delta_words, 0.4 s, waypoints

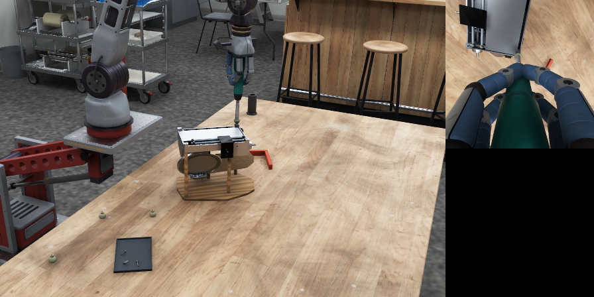R 61 485 1654, -2 100 3, -44 -3 90, 0, tips 21 -2 145, 18 8 146, -18 5 145, -18 -8 145. Base. Camera 825, 1 40 92, 100 -2 0

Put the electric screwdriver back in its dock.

R up 8 tipaway 0t497520486i500467479m500468478r500532478 B500500500
